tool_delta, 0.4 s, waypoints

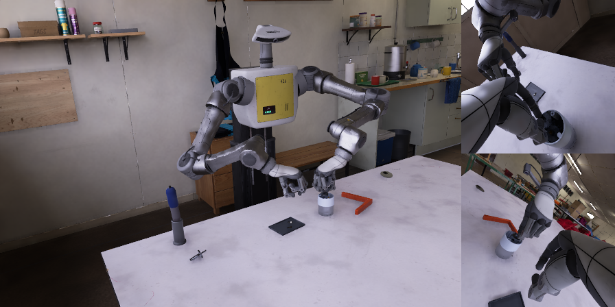R 209 553 1214, 25 97 -3, 96 -26 -12, 1, tips 18 38 122, 19 64 123, 7 47 80, -11 43 72. L 328 571 1272, 1 100 0, 97 -1 26, 0, tips 18 -41 123, 20 -60 123, 7 -49 68, -11 -46 60. Base. Camera 1427, -2 29 96, 100 7 0

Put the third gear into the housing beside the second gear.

R500500500500500500501t500500500i500500500m500500500r500500500 L500500503500500500500t501492497i500508496m500500500r500501500 B500500500
